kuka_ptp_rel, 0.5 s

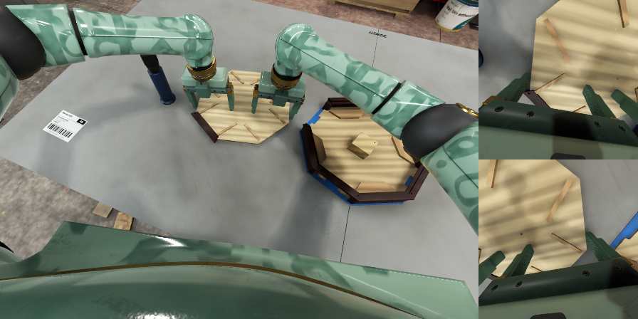R joints 76 12 -73 73 98 -108 -88, 562 -39 19, 1 6 -100, -1 -100 -6, 102. L joints 96 29 -104 83 111 -81 -102, 562 142 19, 1 -7 -100, 0 -100 7, 102. Torso joints 240. Base. Camera 170 8 491, 43 6 -90, 14 -99 0

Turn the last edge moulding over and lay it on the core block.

R: PTP_REL {A1 0.01, A2 -0.01, A3 0.02, A4 0.04, A5 0.21, A6 -0.11, A7 -0.07}
R: GRIP(100.3)
L: PTP_REL {A1 0.04, A2 -0.06, A3 -0.05, A4 -0.02, A5 0.43, A6 -0.29, A7 0.33}
L: GRIP(100.5)
